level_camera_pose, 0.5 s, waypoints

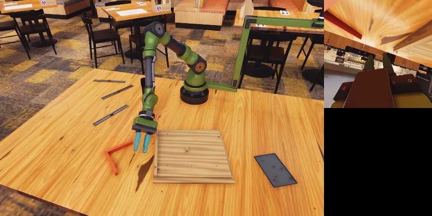R -102 643 577, -17 54 -83, 90 43 9, 27. Camera 720, -1 60 80, 100 2 0
R474661394483554417590543509027

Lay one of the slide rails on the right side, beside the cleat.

R460660410483574435558561554024
